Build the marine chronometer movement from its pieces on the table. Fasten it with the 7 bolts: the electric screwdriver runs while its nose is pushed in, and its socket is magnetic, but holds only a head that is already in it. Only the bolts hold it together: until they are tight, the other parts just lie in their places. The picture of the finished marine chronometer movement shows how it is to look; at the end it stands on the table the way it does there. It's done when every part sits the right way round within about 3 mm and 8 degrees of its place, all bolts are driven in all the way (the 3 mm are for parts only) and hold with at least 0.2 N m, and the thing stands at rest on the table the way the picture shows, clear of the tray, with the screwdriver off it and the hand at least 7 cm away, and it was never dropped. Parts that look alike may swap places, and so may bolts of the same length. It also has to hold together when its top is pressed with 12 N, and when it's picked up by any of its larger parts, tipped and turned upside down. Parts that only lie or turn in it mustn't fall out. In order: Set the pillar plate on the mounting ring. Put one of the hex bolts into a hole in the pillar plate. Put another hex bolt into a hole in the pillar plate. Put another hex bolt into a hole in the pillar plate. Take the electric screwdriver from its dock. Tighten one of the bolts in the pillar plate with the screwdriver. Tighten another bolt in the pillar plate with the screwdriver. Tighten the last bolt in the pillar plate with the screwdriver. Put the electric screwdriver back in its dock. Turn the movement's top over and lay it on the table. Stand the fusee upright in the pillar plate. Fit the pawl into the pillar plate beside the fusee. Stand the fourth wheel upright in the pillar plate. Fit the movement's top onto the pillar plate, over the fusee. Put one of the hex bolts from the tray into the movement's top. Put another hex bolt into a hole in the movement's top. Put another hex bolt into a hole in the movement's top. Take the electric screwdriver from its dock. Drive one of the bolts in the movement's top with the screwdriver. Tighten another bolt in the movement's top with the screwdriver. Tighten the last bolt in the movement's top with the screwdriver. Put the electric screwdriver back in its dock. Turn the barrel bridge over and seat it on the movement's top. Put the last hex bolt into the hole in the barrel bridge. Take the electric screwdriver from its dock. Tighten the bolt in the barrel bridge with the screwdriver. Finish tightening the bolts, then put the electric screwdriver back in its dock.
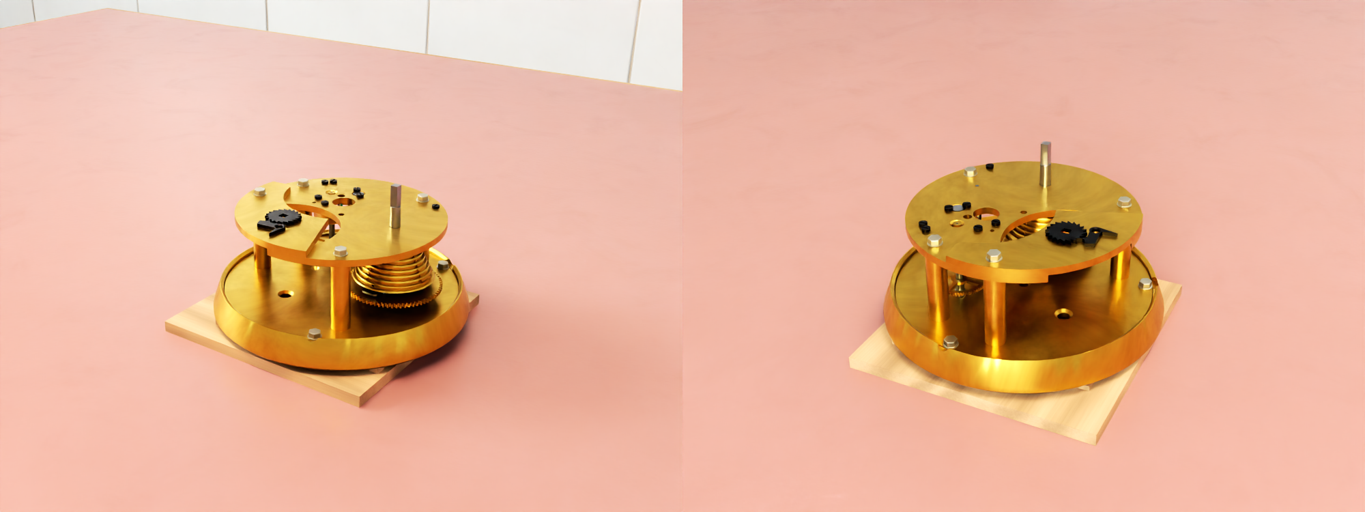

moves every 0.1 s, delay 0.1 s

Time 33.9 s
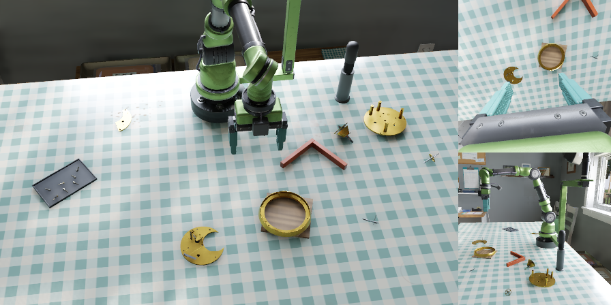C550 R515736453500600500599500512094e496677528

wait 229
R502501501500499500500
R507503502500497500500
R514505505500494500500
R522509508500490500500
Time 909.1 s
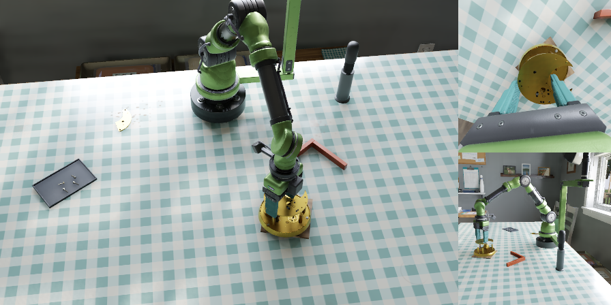C550 R531783447501600500563499578064e509689512

R500498500
hold
R501499499
hold
hold
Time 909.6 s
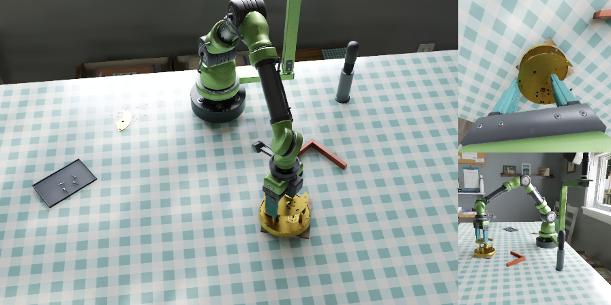C550 R531783446501600500563499578064e509689512

hold
R500501500
R500501499
R500501499
R500501500
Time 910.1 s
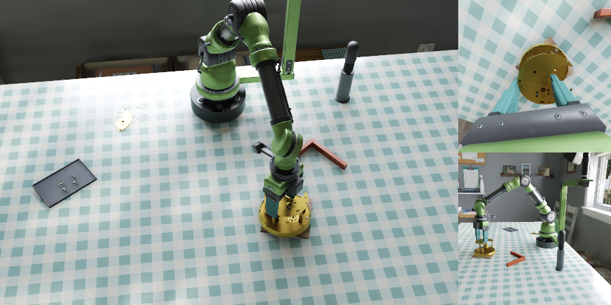C550 R531783446501600500563499578064e509689511

hold
hold
hold
hold
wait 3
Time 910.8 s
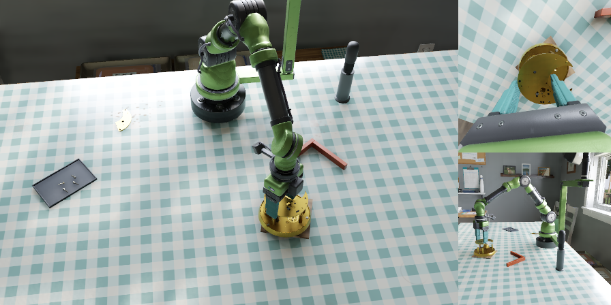C550 R531784446501600500563499578064e509689511

hold
hold
hold
hold
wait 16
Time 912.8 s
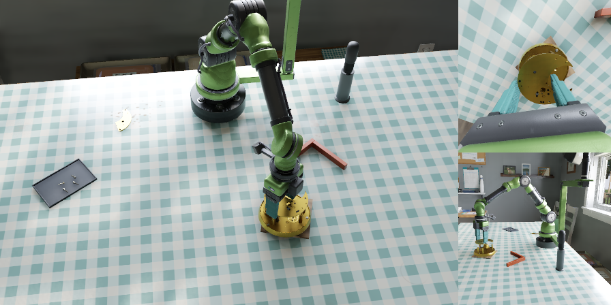C550 R531784446501600500563499578064e509689511

hold
hold
hold
hold
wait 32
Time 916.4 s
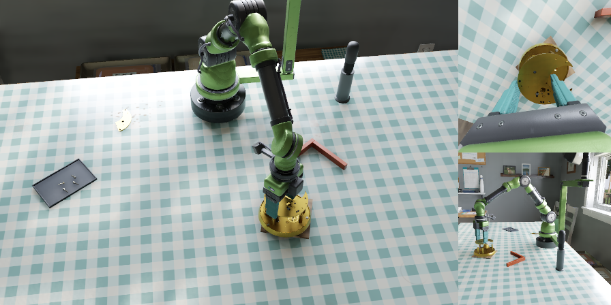C550 R531784446501600500563499578064e509689511

hold
hold
hold
hold
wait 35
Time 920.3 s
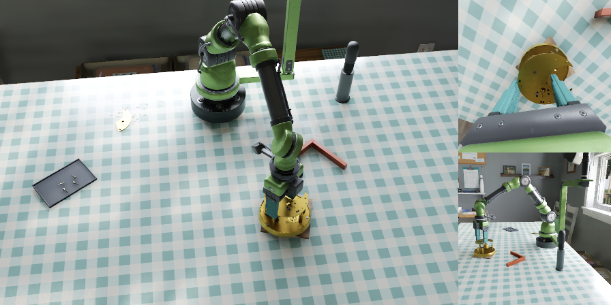C550 R531784446501600500563499578064e509689511

R500500500
R500501500500500502500
R500502500501500504500
R501503500502500505500
R500504500503500505500
R500504501502500504500
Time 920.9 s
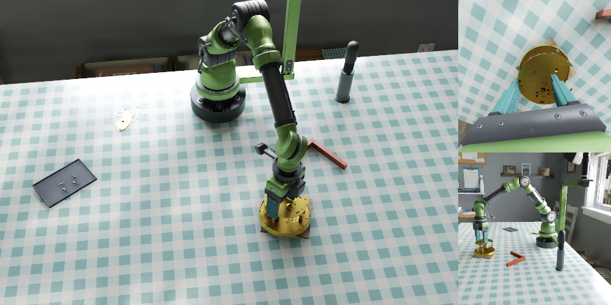C550 R531785446495600502563502578064e512691510

R500503500501500502500
R500503500501499501500
R500503500
R501502501500498500500
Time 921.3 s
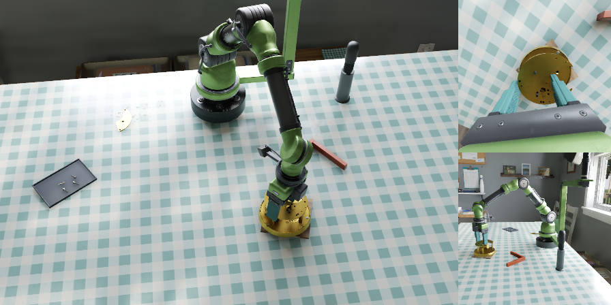C550 R531787446492600504562502578064e513692509

hold
R501500500500498500500
hold
R501500500500499500500
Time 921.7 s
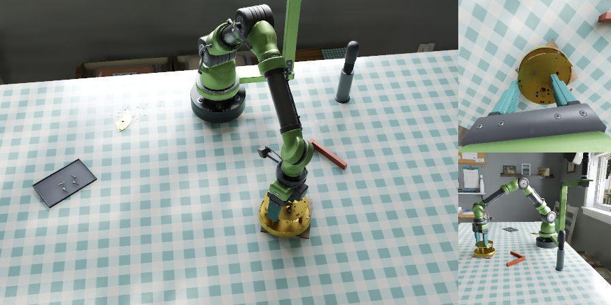C550 R532787447491600504560502580064e513693509

R501501500
hold
R500501500
R500501500
